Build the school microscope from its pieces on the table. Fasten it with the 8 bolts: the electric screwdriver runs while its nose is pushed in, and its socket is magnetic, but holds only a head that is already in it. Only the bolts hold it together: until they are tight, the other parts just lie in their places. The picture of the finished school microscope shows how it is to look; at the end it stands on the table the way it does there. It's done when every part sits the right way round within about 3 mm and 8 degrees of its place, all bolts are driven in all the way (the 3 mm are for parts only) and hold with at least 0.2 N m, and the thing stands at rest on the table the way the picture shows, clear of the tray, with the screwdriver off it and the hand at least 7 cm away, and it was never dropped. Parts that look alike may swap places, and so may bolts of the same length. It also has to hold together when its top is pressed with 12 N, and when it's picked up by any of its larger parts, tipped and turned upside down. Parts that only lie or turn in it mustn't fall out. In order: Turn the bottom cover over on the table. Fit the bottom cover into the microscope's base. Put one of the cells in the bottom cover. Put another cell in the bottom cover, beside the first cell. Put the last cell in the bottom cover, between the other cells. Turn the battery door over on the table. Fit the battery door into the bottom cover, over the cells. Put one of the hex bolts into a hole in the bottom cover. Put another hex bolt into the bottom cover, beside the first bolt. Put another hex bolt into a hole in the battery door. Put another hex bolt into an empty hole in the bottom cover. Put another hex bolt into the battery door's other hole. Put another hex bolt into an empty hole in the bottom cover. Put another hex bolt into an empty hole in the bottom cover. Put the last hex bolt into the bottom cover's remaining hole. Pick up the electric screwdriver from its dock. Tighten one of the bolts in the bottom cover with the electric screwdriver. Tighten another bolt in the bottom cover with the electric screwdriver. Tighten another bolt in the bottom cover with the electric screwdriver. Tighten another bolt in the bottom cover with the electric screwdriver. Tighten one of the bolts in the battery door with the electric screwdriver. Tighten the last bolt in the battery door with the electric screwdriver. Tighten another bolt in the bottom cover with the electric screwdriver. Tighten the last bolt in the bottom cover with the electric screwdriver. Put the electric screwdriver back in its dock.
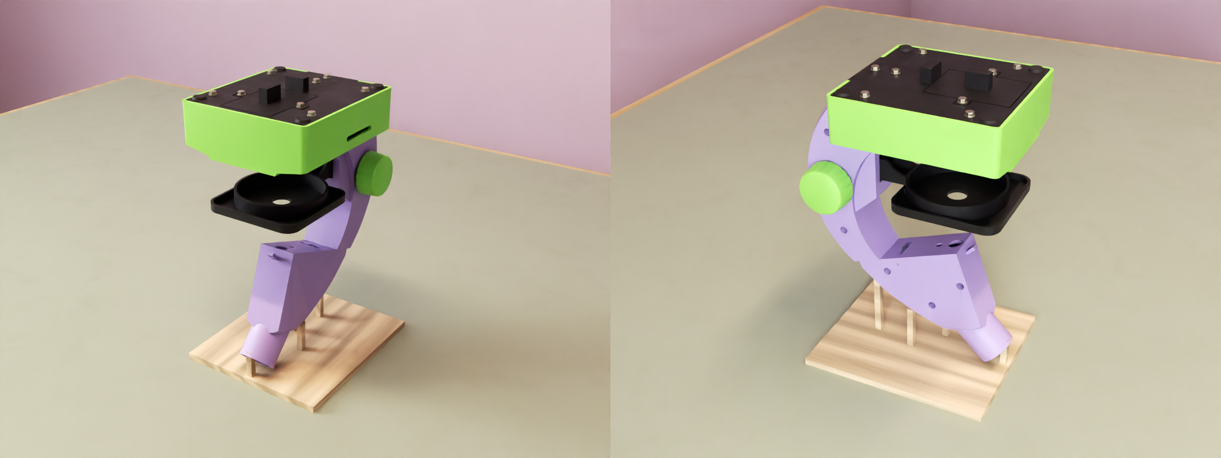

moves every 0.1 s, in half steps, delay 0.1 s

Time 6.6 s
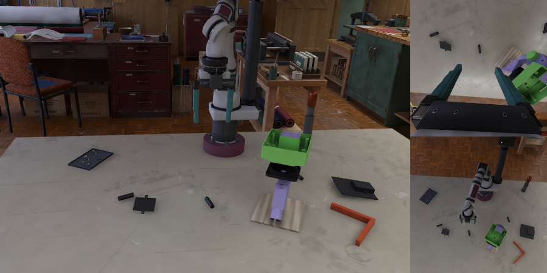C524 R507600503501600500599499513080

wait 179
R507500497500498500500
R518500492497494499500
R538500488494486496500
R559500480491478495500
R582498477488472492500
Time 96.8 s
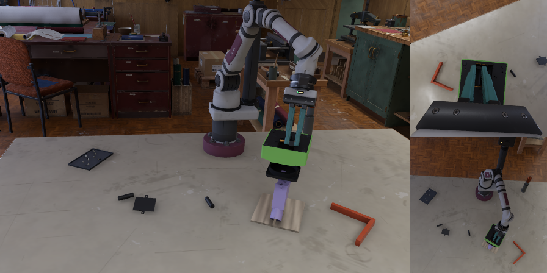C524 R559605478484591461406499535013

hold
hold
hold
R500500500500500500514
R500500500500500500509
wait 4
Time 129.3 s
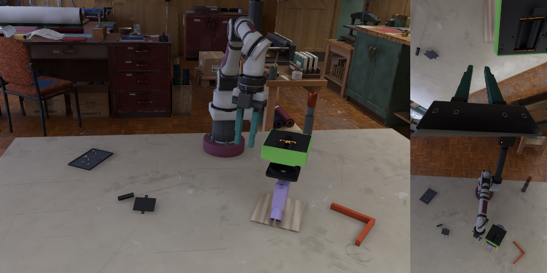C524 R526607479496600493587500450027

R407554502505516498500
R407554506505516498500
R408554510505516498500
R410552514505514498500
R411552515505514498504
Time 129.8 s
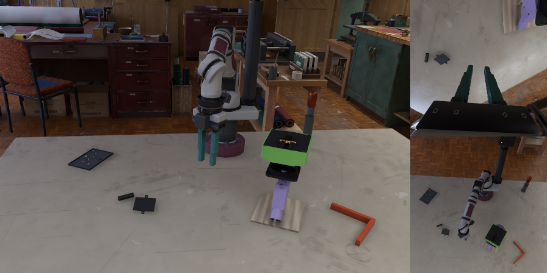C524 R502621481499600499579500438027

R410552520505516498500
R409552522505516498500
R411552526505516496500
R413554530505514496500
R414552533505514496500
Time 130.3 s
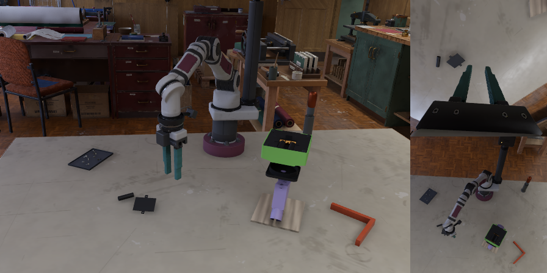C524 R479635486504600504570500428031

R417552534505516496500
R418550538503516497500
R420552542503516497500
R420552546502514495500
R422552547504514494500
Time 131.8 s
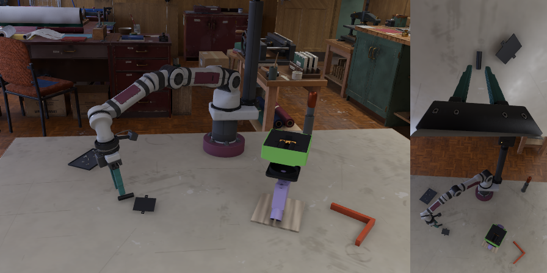C524 R439661507515599508548499413031

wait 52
R500498500503506501500
R499496498503514501500
R499494498503528503500
R498494501506538504500
R500494500508550503500
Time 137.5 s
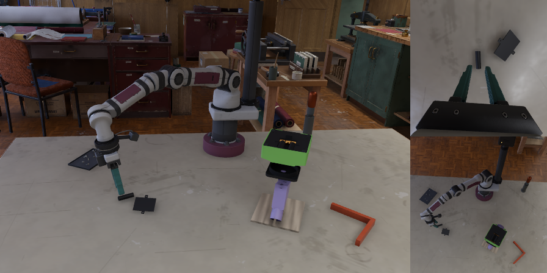C524 R439660507515599508536502407031

R500494500509556505500
R500494500509560505500
R500496500509562505500
R499500498511562504500
R499500498511562506500
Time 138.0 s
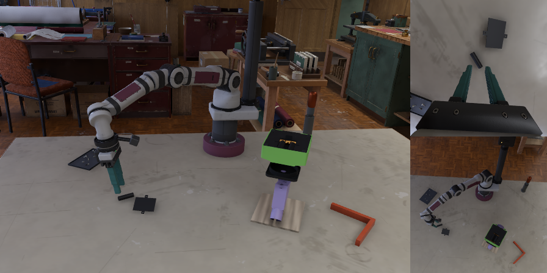C524 R440658507515599507485510402031

R500500500510562507500
R500500500509560505500
R498500501509560505500
R497500499509562505500
R500500500510562507500
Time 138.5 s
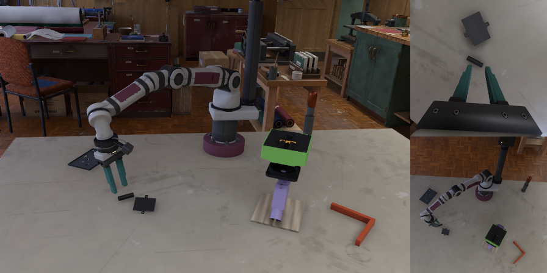C524 R439659506514599508436515425031

R500500500510562507500
R500500500509560505500
R499500498509562505500
R499500498511562504500
R500500500511562506500
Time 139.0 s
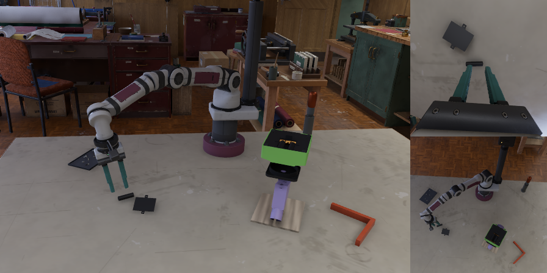C524 R439659505514599508406516471031

R500500500510560507500
R500500500509560505500
R499500498509560505500
R500500500510562507500
R500500500510562507500
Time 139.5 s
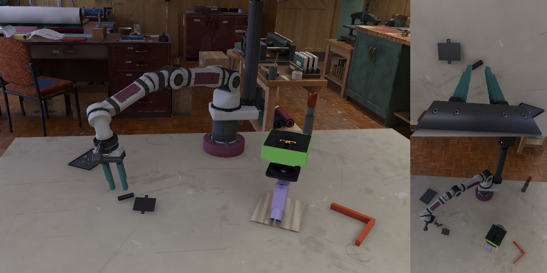C524 R439659505514599509404511525031

R498502501509562505500
R498504501509562505500
R500506500509560505500
R500506500509552505500
R499508498509546505500
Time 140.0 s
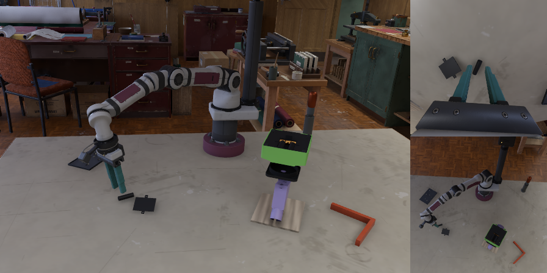C524 R438660505514599509431503572031

R500506500506534504500
R500504500503522503500
hold
hold
R500500500500500500500
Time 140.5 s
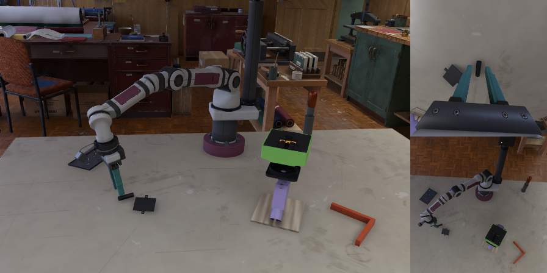C524 R438661505514599510448499585031

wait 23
R500504500500500500503
R500508500
R501514502500500500494
R501520502
R501524502
R500524500
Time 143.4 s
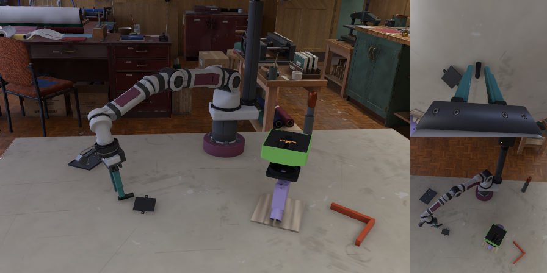C524 R438664506514599510448498585025

R500520500
R499514498
R499508498
hold
hold
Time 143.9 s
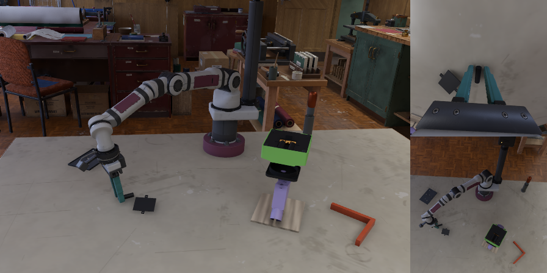C524 R438668505514599510448498585025

hold
R500500500500502500482
hold
hold
hold
hold
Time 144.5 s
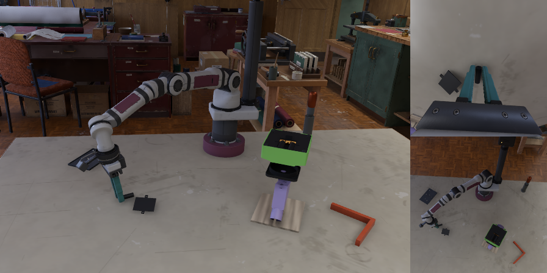C524 R438668505514599510449499586014

hold
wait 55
R500496500
R500490500
R504480498499496498500
R508468494499490498500
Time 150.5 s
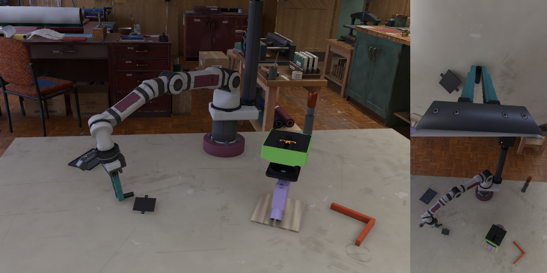C524 R438667505514599510449499586013

R520458487499480498500
R534452478497468497500
R548448470496456495500
R557448466493446494500
R563452464493440494500
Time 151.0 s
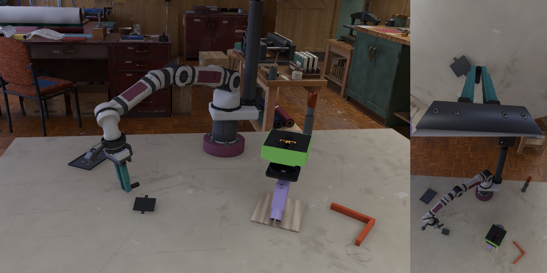C524 R446655500513599511428502569013

R565458465493440494500
R566460467493440494500
R567460468492440492500
R568458470494440492500
R569458472494440492500
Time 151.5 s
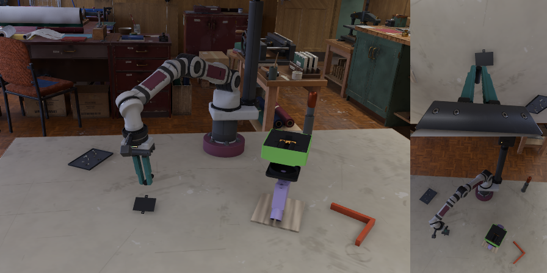C524 R463644491511599511403509522013

R568458475494438492500
R568460476494438492500
R571458477492440492500
R572458479493440494500
R571458482495440493500
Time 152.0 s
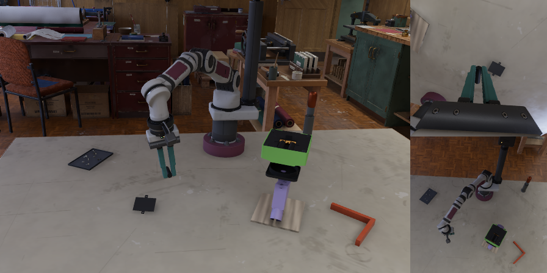C524 R481633485511599512407514467013

R570460485494440492500
R571458486494440492500
R572460490494438492500
R571460493496438491500
R571460493496440491500
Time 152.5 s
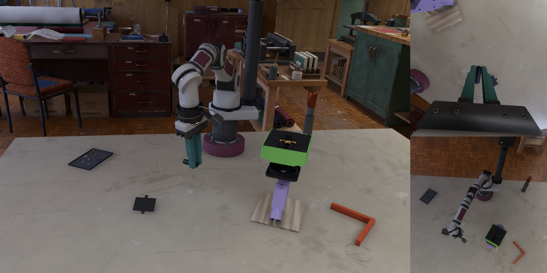C524 R500623482509599512438515423013

R572460495494440492500
R571460497494440492500
R570460500496438491500
R570460500496438491500
R571460503496440491500
